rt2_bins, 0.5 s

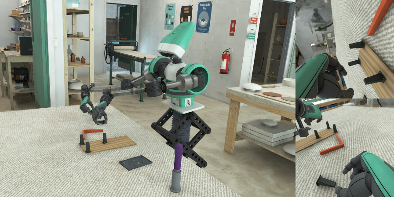R 561 -289 71, -41 57 -71, 81 58 0, 19, tips 15 23 125, 15 71 126, 6 43 74, -10 40 66, -21 39 60. L 623 75 123, -3 82 -58, -100 -2 2, 20, tips 15 -23 125, 15 -71 126, 6 -44 74, -10 -40 66, -21 -39 60. Base. Camera 1165 1543 686, -49 -84 -25, -87 49 5

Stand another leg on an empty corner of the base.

0 115 154 96 128 128 128 204 128 128 128 128 128 128 128 128 128 128 128 128 128 128 128 128 128 128 128 128 128 203 128 128 128 128 128 128 128 128 128 128 128 128 128 128 128 128 128 128
